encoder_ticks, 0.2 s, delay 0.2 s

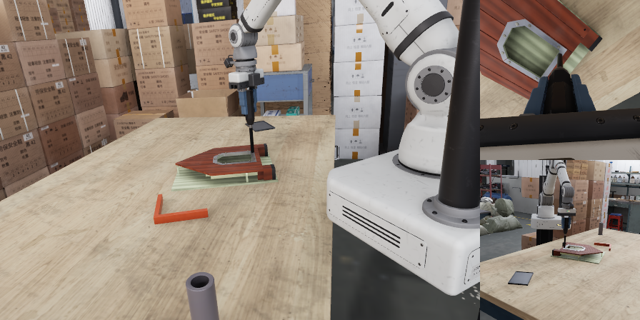R joints -11 37 91 -1 52 -5, 635 114 189, 0 -1 -100, 28 -96 1, 30. Torso joints 503. Base. Camera -352 619 427, 85 -40 -34, -45 -89 -8
1918,2469,3081,2039,2640,1996,30,503,0,0,2048

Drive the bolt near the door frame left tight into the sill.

1921,2464,3085,2046,2641,1978,0,502,0,0,2048
